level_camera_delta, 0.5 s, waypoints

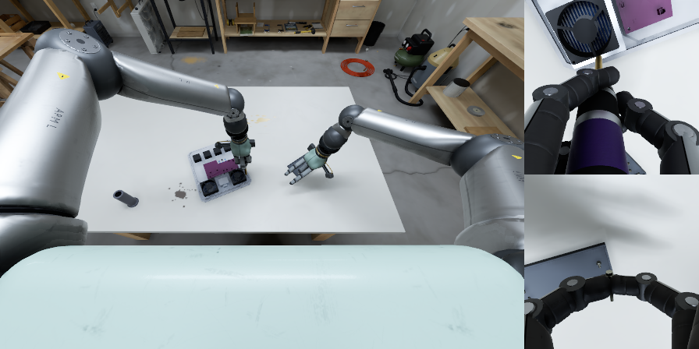R 192 667 395, -21 98 1, -86 -18 -47, 0, tips 0 -8 129, 23 91 138, 0 5 131, -23 89 139. L -76 628 435, 3 100 7, 0 -7 100, 24, tips 0 10 144, 23 -3 147, 0 -32 146, -23 9 139. Base. Head 0 60. Camera 751, 0 87 50, 100 0 0

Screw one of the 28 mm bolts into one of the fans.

R491495481478579508500t500504497i500502499m500496499r500500500 L500504499500500500485t500481491i500501500m500529491r500501499 B500500500
